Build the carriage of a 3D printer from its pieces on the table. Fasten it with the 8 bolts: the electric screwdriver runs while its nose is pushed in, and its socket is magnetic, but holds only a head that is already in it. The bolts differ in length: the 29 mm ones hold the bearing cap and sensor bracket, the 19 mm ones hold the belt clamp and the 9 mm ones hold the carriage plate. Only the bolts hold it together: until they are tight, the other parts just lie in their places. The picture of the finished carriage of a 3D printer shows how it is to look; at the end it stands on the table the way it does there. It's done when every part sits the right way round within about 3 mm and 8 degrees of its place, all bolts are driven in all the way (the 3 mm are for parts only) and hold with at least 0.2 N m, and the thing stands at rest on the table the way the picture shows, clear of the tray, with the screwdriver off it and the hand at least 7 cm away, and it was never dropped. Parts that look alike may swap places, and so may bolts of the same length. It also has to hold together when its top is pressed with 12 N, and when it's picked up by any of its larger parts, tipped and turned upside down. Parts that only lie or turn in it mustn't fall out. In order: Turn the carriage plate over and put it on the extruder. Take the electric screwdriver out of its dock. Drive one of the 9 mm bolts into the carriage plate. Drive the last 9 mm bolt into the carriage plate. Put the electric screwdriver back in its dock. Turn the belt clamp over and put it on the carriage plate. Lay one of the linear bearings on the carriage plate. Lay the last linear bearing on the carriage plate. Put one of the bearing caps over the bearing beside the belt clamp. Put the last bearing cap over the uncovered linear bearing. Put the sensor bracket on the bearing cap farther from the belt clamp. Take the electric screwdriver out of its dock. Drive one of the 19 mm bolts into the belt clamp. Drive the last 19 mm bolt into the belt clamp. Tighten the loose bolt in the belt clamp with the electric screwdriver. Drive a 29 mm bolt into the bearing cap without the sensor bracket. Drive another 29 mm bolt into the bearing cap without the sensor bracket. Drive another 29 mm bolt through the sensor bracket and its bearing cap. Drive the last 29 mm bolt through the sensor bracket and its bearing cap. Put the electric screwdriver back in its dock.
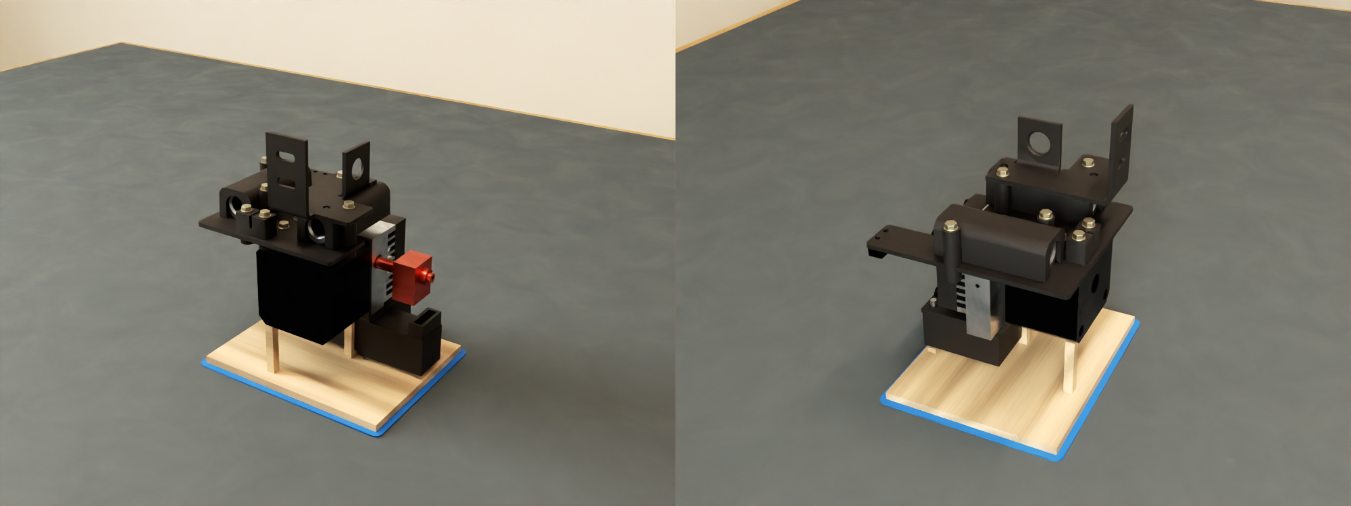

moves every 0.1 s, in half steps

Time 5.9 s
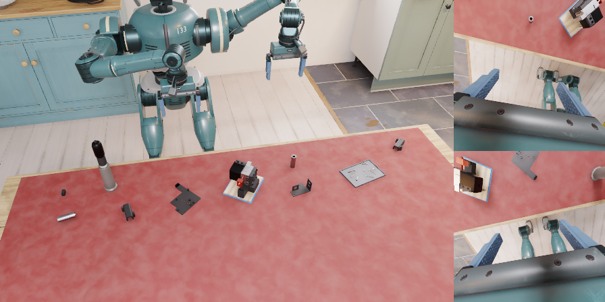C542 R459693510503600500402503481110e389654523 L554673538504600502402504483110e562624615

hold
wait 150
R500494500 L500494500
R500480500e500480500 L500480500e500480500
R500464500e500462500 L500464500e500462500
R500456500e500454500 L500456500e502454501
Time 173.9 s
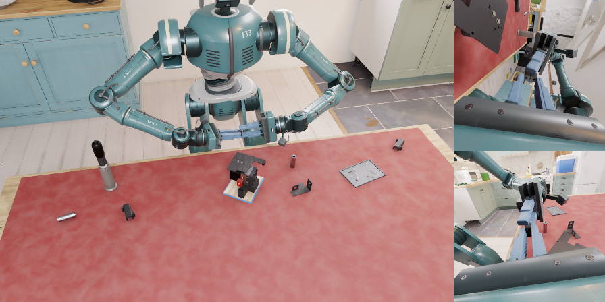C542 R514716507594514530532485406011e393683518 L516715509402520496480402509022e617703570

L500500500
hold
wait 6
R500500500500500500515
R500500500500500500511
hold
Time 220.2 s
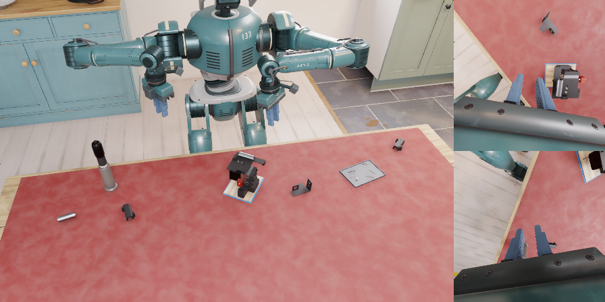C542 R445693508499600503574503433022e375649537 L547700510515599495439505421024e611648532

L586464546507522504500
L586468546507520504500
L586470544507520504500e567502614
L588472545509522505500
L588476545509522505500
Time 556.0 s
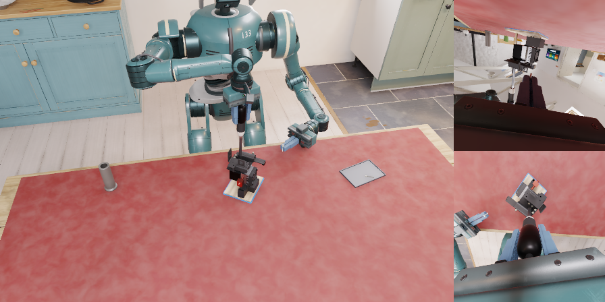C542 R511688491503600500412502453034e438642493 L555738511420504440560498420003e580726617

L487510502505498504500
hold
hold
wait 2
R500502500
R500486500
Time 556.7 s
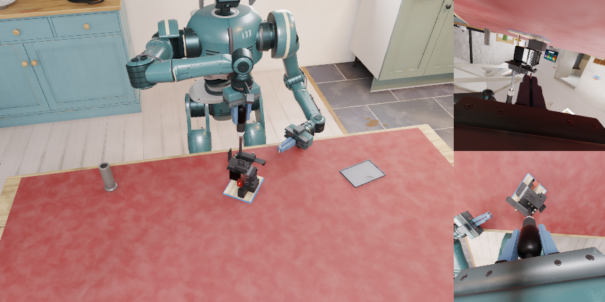C542 R511688491503600500412502453034e438642493 L553739511420504440561501420003e579726618

R504466501
R520446509
R540442518
R562456530500498500500
R576472537
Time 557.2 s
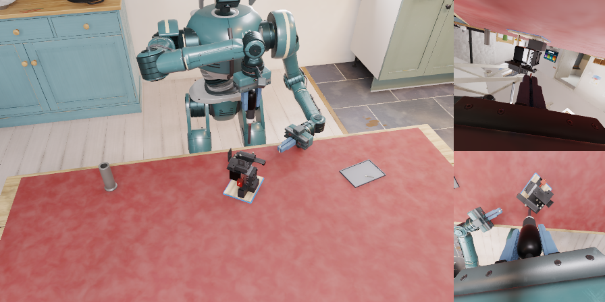C542 R521677496502600501412502452034e447636495 L553739511420504440561501420003e579726617

R584486539498496499500
R588496539
R588508539499498497500
R584518537501498498500
R571534533
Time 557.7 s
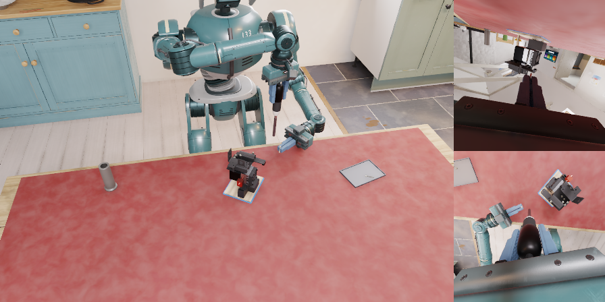C542 R544679506502600501413502450034e470634499 L553739511420504440561501420003e579726617

R553546524500498500500
R529546514499498497500
R509536505
R497518501
R498506499
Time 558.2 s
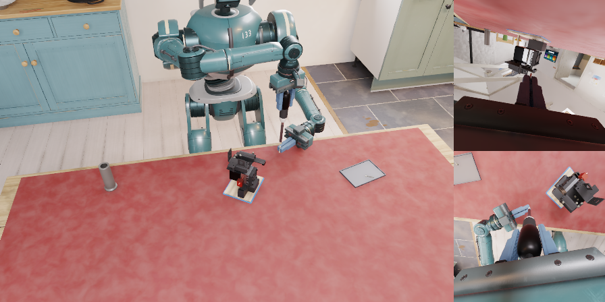C542 R549688509503600500414503449034e476639501 L553739511420504440561501420003e579726617

hold
hold
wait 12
R499506502
R499516502
R497522501
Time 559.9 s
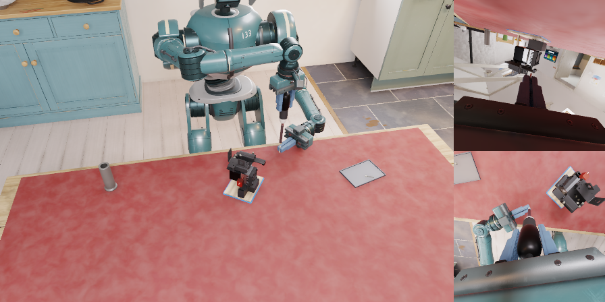C542 R549690509503600500414503449034e476640500 L553739511420504440561501420003e579726617

R498522499
R500518500
R500510500
R500506500
R500506500 L500498500
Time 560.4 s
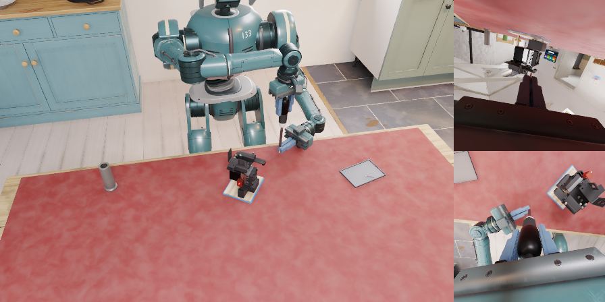C542 R549694509503600500414503449034e476642500 L553739511420505440561501420003e579726617

R500508500
R500510500
L500498500496500505500
L498496499492500510500
R498506499 L498494499492500510500
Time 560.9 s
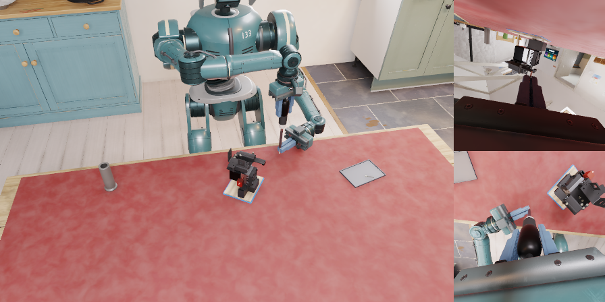C542 R549695509503600500414503449034e476643500 L553740511420501439561501420003e577727617

hold
R500508500
R500510500 L500494500497500501500
hold
hold
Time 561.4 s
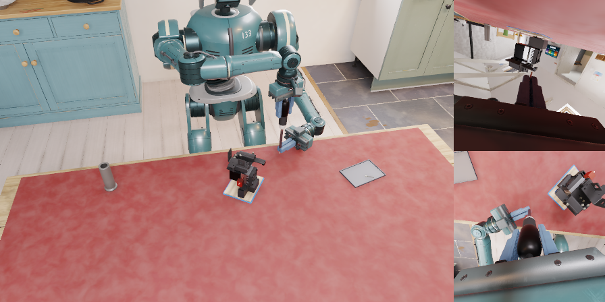C542 R549696509504600500414503449034e476643499 L553739511420499440560501420003e576727617

hold
L500498500499500502509
R497502501
R499496502
R499494502
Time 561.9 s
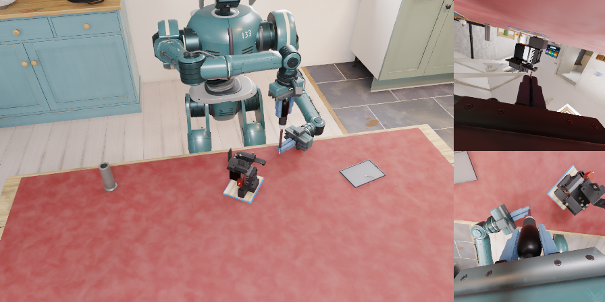C542 R549695509504600499414503449034e476643500 L553739511420498440560501420003e576727617

hold
hold
hold
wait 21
R500498500
R500496500 L500500500500500500515
